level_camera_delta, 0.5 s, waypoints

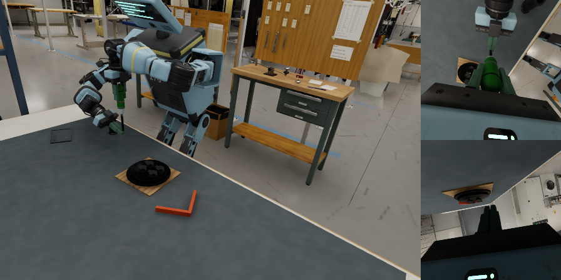R -372 594 1130, 81 48 -34, 39 0 92, 2. L -365 415 1126, 1 100 0, 47 0 89, 33. Base. Camera 1466, 4 47 88, 100 -10 0

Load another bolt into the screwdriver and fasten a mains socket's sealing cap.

R500499500500500500499 L502498501500529500467 B500500500
